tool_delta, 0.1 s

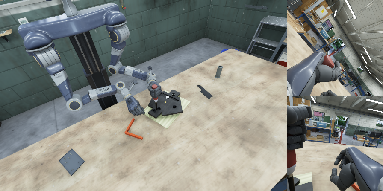R -80 689 570, 60 76 -24, 13 -39 -91, 1, tips 18 35 106, 19 59 108, 7 43 74, -10 40 66, -21 39 59. L -34 560 603, -52 -14 -84, -85 9 52, 0, tips 36 -63 102, 20 -35 72, 6 -34 71, -9 -31 65, -21 -30 63. Base. Camera 829, -8 68 73, 99 12 0

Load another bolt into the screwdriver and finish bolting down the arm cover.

R500500500500500500500t500500499m500499499r500500500l500499499 L500501501500500500501t498498499i502491485m499488488r498487487l500491484 B500500500
